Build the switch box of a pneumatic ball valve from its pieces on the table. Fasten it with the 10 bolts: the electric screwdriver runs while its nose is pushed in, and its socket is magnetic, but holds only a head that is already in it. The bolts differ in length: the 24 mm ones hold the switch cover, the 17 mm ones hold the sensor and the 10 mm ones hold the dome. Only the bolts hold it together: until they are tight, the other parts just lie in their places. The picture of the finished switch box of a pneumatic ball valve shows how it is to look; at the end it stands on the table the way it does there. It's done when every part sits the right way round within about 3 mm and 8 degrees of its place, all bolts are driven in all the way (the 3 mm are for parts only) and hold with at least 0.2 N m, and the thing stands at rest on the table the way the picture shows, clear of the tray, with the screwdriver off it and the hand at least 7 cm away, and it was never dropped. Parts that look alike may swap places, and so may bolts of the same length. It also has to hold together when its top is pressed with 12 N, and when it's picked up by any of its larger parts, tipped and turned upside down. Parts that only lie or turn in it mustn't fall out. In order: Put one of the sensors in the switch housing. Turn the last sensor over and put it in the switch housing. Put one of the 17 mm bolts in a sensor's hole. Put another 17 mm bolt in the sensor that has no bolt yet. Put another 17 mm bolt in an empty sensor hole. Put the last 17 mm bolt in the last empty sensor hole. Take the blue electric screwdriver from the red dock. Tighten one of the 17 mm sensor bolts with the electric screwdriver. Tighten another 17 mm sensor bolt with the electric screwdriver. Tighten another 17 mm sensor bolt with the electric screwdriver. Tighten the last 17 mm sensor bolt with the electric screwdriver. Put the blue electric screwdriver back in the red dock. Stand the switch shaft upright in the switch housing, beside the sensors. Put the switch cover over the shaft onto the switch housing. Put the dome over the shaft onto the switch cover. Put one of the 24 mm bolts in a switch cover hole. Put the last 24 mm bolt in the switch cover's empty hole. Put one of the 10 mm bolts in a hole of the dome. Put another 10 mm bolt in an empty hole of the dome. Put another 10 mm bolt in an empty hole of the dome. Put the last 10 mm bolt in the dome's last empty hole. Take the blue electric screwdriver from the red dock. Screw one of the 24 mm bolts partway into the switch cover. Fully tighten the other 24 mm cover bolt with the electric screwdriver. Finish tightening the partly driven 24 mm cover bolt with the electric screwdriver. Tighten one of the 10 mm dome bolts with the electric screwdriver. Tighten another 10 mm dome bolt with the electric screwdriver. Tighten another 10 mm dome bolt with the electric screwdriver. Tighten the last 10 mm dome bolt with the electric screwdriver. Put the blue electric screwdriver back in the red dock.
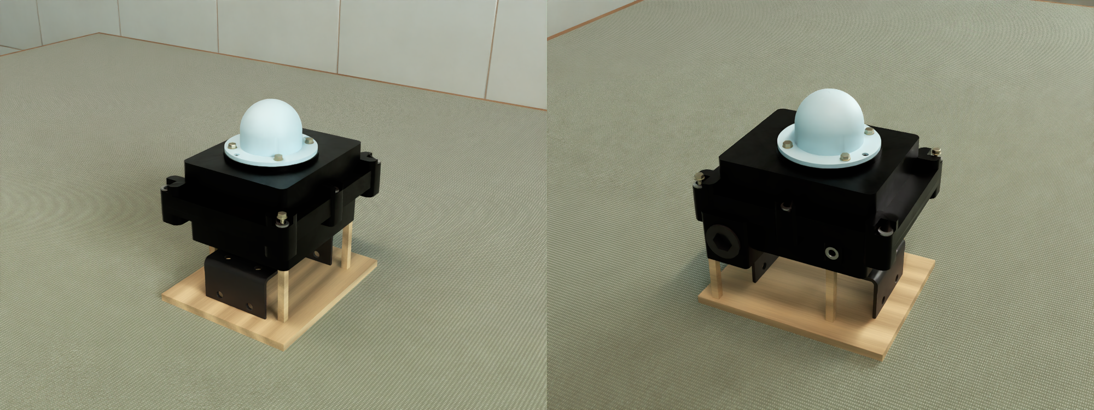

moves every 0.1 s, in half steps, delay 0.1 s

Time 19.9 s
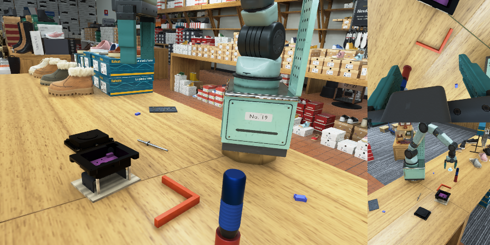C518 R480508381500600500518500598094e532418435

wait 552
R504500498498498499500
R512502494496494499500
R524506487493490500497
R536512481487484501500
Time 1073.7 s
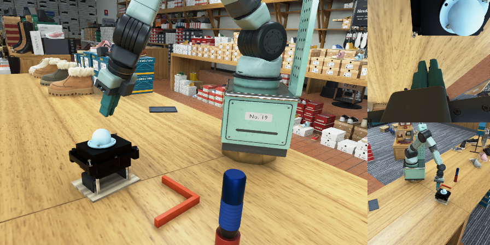C518 R450549419460590520454500411006e508430441

R554518428500470503500
R544524445500478503500
R527526465499484502500
R516526482
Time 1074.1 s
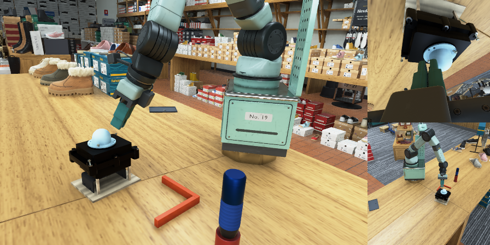C518 R461552404454588512474500403006e512431432

R505524493
R501518498
R500510500
R500504500
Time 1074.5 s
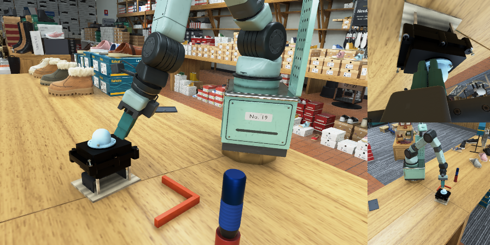C518 R463557401454588510478500402006e511434428

hold
hold
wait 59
R499502502502500501500
R497504500
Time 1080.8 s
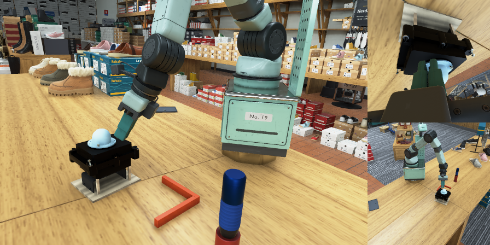C518 R463558401454588510478500402006e511434428

R494504501503500502500
R493506500504500505500
R493508500505500506500
R492508501505500506500
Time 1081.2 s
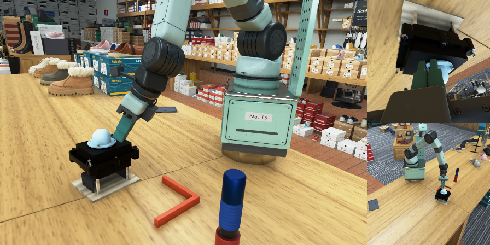C518 R462559402452587512478501402006e510435427

R492506501504500505500
R496506499
R498506499
R498506499
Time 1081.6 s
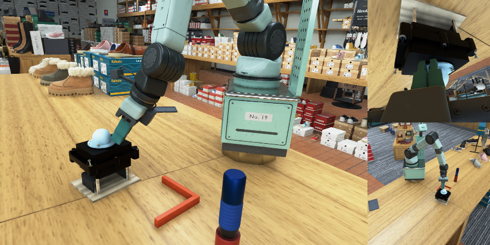C518 R461560402449585514478503403006e510437424

R500504500
R500502500
R500502500
R500502500
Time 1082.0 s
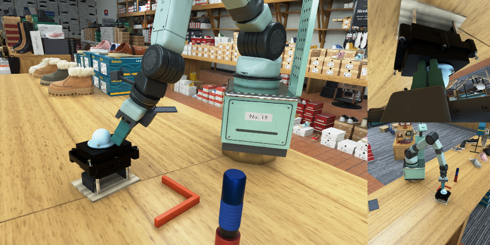C518 R461561402449585514478503403006e510438424

R500502500
hold
R500502500
hold
hold
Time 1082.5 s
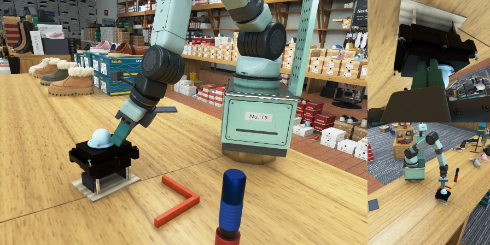C518 R461562402449585514478503403006e509438424

R500502500
hold
hold
hold
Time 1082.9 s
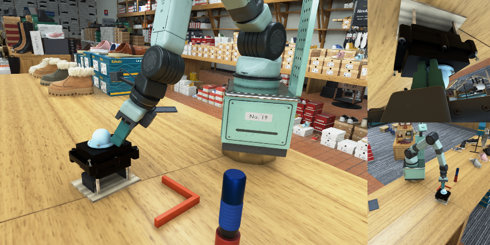C518 R461562402449585514478503403006e509438423

hold
hold
hold
hold
